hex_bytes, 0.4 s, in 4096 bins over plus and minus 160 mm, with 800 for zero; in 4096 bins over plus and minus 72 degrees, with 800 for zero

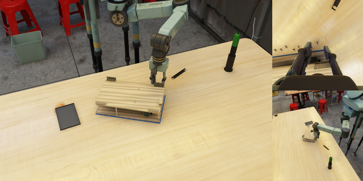R 88 898 1020, 0 100 0, 93 0 -36, 39. Base. Camera 1713, -2 68 73, 100 3 0

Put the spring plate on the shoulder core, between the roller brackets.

9708A852E7FB7F98E0AAC800800800
